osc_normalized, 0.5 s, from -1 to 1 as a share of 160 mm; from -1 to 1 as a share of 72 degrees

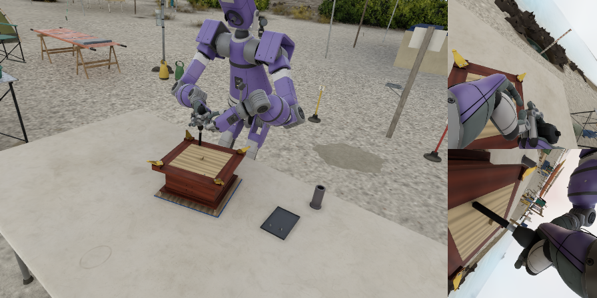R 554 142 266, 98 16 -11, -17 98 -7, 0, tips 12 51 118, 20 32 117, 7 41 72, -10 39 69. L 523 184 293, -4 -94 -35, -88 -14 46, 3, tips 18 -34 106, 18 -60 108, 7 -44 74, -10 -40 66. Base. Camera 1337 864 763, -71 -51 -49, -61 79 7

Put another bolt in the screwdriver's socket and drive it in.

[0.001, 0.003, -0.041, 0.000, 0.000, 0.000, 1.00, 0.000, 0.000, 0.000, 0.000, 0.000, 0.000, 0.000, 0.000, 0.000, 0.000, 0.000, 0.000, 0.000, 0.000, 0.000, 0.000, 0.000, 0.000, 0.94, 0.000, 0.000, 0.000, 0.000, 0.000, 0.000, 0.000, 0.000, 0.000, 0.000, 0.000, 0.000, 0.000, 0.000, 0.000]
